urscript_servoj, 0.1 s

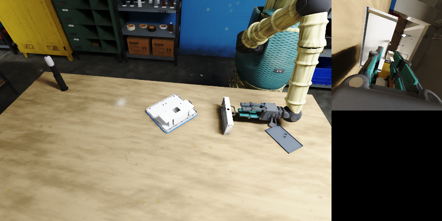R joints 137 -9 15 119 -78 -98 74, 620 -278 85, 6 -100 1, 0 1 100, 29. Torso joints 393. Base. Camera 1299 -558 750, -67 -12 -73, -17 99 -1
servoj([2.3893, -0.1549, 0.2679, 2.0807, -1.3643, -1.7120, 1.2958])
rq_move(188)
set_torso([0.393])
set_base([0.000, 0.000, 0.0000])

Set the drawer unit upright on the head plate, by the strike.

servoj([2.3881, -0.1461, 0.2599, 2.0811, -1.3630, -1.7037, 1.2943])
set_base([0.000, 0.000, 0.0003])
